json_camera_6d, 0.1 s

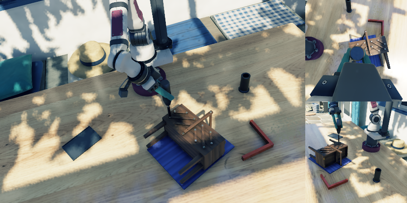R 53 -29 950, 60 37 71, 36 66 -66, 32. Camera 947, -14 -66 -74
{"arm": {"position": [0.053, -0.029, 0.950], "rotation": [0.709, -0.653, -0.265, 0.364, 0.661, -0.656], "gripper": 0.032}}

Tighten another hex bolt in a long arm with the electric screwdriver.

{"arm": {"position": [0.053, -0.029, 0.951], "rotation": [0.710, -0.653, -0.264, 0.365, 0.661, -0.655], "gripper": 0.000}}
